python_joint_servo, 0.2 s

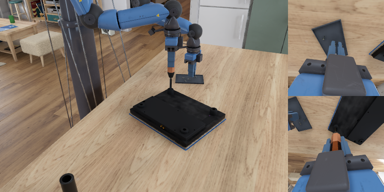R joints -35 11 88 0 -99 10, 426 32 185, 0 1 -100, 43 -90 0, 31. L joints 4 3 72 -1 -75 -4, 432 241 42, 1 0 -100, 0 -100 0, 9. Torso joints 840. Base. Camera 923 -855 638, -51 69 -52, 82 58 -4
right.servo_j([-0.618, 0.196, 1.530, 0.006, -1.727, 0.176])
right.gripper.move(0.031)
left.servo_j([0.067, 0.046, 1.264, -0.009, -1.306, -0.065])
left.gripper.move(0.009)
torso.move(0.840)
base.move(0.000, 0.000, 0.000)

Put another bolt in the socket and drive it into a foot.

right.servo_j([-0.617, 0.193, 1.521, 0.006, -1.712, 0.176])
right.gripper.move(0.000)
left.servo_j([0.068, 0.048, 1.261, -0.009, -1.307, -0.066])
left.gripper.move(0.010)
